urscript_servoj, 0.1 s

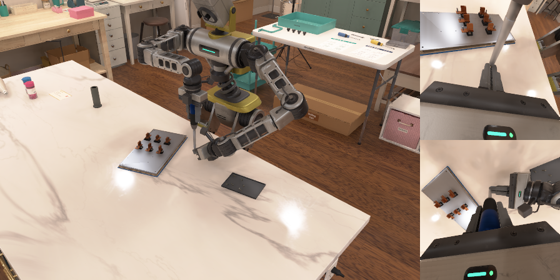R joints 93 -12 -87 77 -87 94 -94, 361 144 977, -2 -1 -100, -5 100 -1, 31. L joints 62 64 -98 99 -36 45 -103, 360 154 819, -8 -85 -52, -100 9 0, 2. Torso joints 400. Base. Camera 1246 1035 1683, -62 -56 -54, -67 74 0
servoj([1.6168, -0.2067, -1.5108, 1.3365, -1.5213, 1.6380, -1.6488]) # right
rq_move(183) # right
servoj([1.0752, 1.1108, -1.7089, 1.7294, -0.6270, 0.7918, -1.7904]) # left
rq_move(251) # left
set_torso([0.400])
set_base([0.000, 0.000, 0.0000])

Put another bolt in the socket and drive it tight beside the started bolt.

servoj([1.6193, -0.1872, -1.5114, 1.3614, -1.5182, 1.6183, -1.1986]) # right
rq_move(255) # right
servoj([1.1438, 1.1152, -1.7706, 1.7619, -0.6736, 0.7570, -1.7313]) # left
rq_move(254) # left
set_base([0.000, 0.000, -0.0003])
